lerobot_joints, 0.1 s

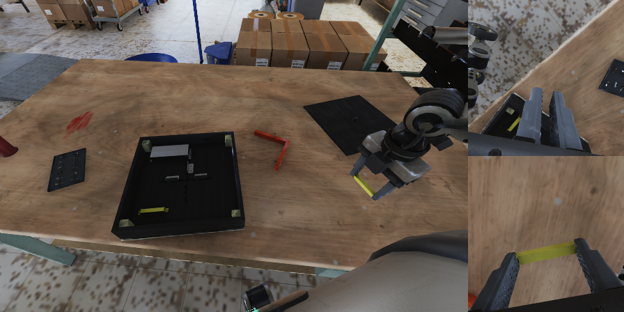R joints 83 105 -104 129 -102 73 114, 248 -417 869, 0 -1 -100, -100 -3 0, 63. L joints 120 69 -114 109 -79 91 -40, 399 330 1016, -1 1 -100, 98 19 0, 10. Torso joints 409. Base. Head -20 50. Camera 113 -26 1278, 61 -21 -77, -33 -94 0
{"right_j1.pos": 83.1, "right_j2.pos": 105.1, "right_j3.pos": -103.5, "right_j4.pos": 128.8, "right_j5.pos": -102.0, "right_j6.pos": 73.4, "right_j7.pos": 113.7, "right_grip.pos": 57, "left_j1.pos": 119.7, "left_j2.pos": 68.6, "left_j3.pos": -113.5, "left_j4.pos": 109.5, "left_j5.pos": -79.1, "left_j6.pos": 91.2, "left_j7.pos": -40.1, "left_grip.pos": 9, "t1.pos": 408.9, "forward.pos": 0.0, "left.pos": 0.0, "turn_left.pos": 0.0, "pan.pos": -19.5, "tilt.pos": 49.9}

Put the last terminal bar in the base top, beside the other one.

{"right_j1.pos": 81.7, "right_j2.pos": 97.8, "right_j3.pos": -102.8, "right_j4.pos": 133.4, "right_j5.pos": -104.0, "right_j6.pos": 73.8, "right_j7.pos": 115.9, "right_grip.pos": 46, "left_j1.pos": 119.7, "left_j2.pos": 68.6, "left_j3.pos": -113.5, "left_j4.pos": 109.5, "left_j5.pos": -79.1, "left_j6.pos": 91.2, "left_j7.pos": -40.1, "left_grip.pos": 9, "t1.pos": 409.0, "forward.pos": 0.0, "left.pos": 0.0, "turn_left.pos": 0.0, "pan.pos": -19.5, "tilt.pos": 49.9}
